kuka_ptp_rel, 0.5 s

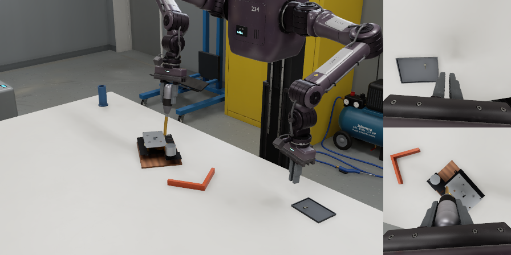R joints 113 22 -118 103 -59 4 -31, 507 -44 219, 22 10 -97, 38 -92 0, 35. L joints 85 77 -109 87 -65 2 -93, 422 483 82, 1 -4 -100, -22 -97 4, 8. Torso joints 757. Base. Camera 1534 1290 842, -60 -70 -40, -76 65 -1

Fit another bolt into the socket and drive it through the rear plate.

R: PTP_REL {A1 0.30, A2 0.27, A3 0.13, A4 0.31, A5 -0.09, A6 0.04, A7 0.00}
R: GRIP(0.0)
L: PTP_REL {A1 0.13, A2 -3.79, A3 -7.40, A4 -11.97, A5 5.65, A6 4.81, A7 -4.79}
L: GRIP(8.9)
SET_torso({t1 -2.7})
